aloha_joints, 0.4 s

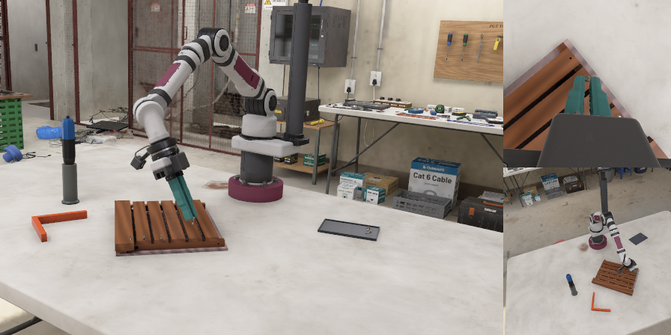R joints -2 51 80 13 69 -129, 462 126 83, -9 44 -89, 100 8 -6, 6. Camera 1323 849 468, -81 -53 -24, -56 83 5
[-0.035, 0.883, 1.388, 0.226, 1.208, -2.259, 0.07]

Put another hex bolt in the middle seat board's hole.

[0.048, 1.000, 1.274, 0.297, 1.256, -2.326, 0.00]
